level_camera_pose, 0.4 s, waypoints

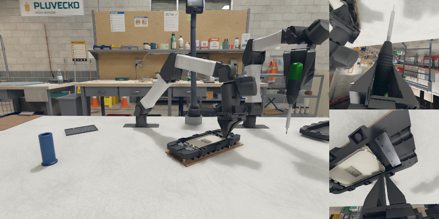R 244 257 678, 7 97 -25, 96 0 28, 6. L 434 58 602, -58 57 -59, 71 0 -70, 35. Camera 312, 0 22 98, 100 0 0
R561564419507597475596500528006 L609514401442557441571500430035

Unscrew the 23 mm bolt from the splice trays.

R561564420520597485560500580000 L608515401442557441571500430025
